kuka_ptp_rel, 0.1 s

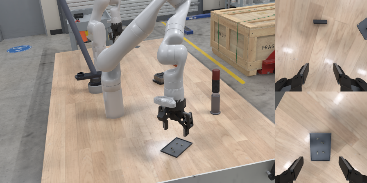R joints -20 49 68 112 -55 59 -28, 259 -694 82, 0 0 -100, -62 78 0, 85. L joints -24 25 46 129 -30 37 -15, 224 599 106, 0 0 -100, 96 29 0, 62. Camera -45 -1741 753, 14 90 -41, 98 -20 -9

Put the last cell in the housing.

L: PTP_REL {A1 -3.84, A2 1.79, A3 -0.95, A4 -2.72, A5 -0.56, A6 1.34, A7 2.84}
